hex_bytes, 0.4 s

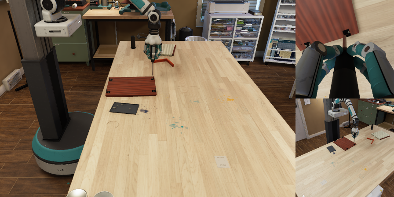R 30 568 1463, -4 100 1, 94 4 35, 26, tips 0 -19 147, 18 -5 147, 12 17 146, -13 18 147, -20 -6 146. Base. Camera 1505, 0 52 86, 100 0 0

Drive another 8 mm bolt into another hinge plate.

80880684D7FE7E57F3EDE800800800800800800800800800800800800800800800800800800
